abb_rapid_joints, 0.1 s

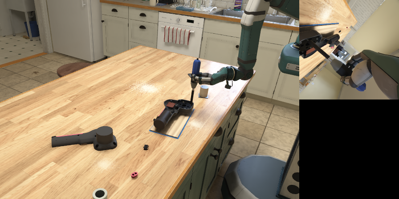R joints -46 58 127 -95 -89, 459 371 194, 99 16 -2, -16 99 1, 26, tips 17 24 124, 24 65 125, 7 65 125. Torso joints 698. Base. Camera 85 1429 653, 44 -76 -47, -85 -52 4
MoveAbsJ [-46.4,58.0,127.5,-95.2,-88.8], vmax, fine, tool0;
g_MoveTo 26.2;
Set_thumb [16.7,24.1,123.9];
Set_index [24.5,65.2,125.3];
Set_middle [7.4,65.4,125.0];
Set_torso [697.8];
Set_base [0.0,0.0,0.0];

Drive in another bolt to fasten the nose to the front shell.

MoveAbsJ [-46.4,58.9,127.1,-95.7,-88.8], vmax, fine, tool0;
g_MoveTo 11.4;
Set_thumb [18.7,56.1,112.9];
Set_index [21.5,47.7,119.3];
Set_middle [5.5,50.4,119.0];
